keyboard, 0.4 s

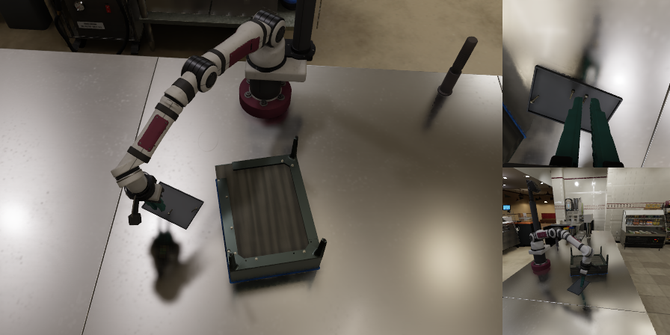R -255 1065 558, 8 98 17, -98 5 18, 11. Camera 1108, 0 84 54, 100 0 0

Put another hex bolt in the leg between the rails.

> f3 i2 e12 j2
